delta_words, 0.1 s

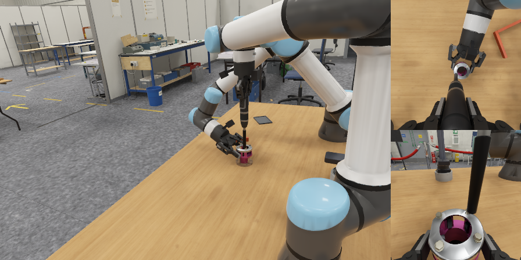R 155 535 1013, 67 41 -62, -68 -1 -74, 68. L 161 303 979, -1 100 0, 49 0 87, 31. Camera 586, -3 38 92, 100 8 0

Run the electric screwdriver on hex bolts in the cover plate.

R right 0 tipaway 0 close 10 L up 1 tipaway 0 close 30
